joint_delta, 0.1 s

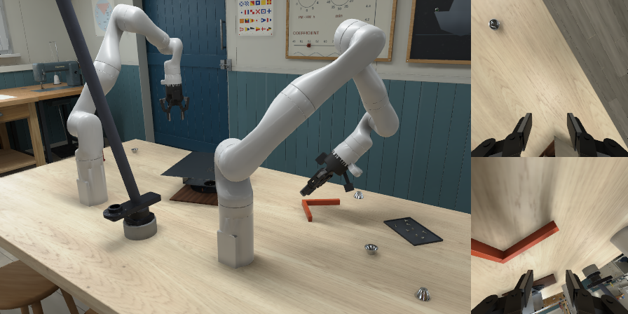R joints -39 50 -21 95 -9 73 -60, 397 -370 94, -37 57 -73, -93 -19 32, 49. L joints 4 33 21 80 -13 70 -38, 567 404 219, -1 -1 -100, 84 -54 0, 52. Camera -679 -907 599, 75 58 -31, 61 -79 -2

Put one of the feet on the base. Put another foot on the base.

R443451484552568439608501 L440526487503496466597500
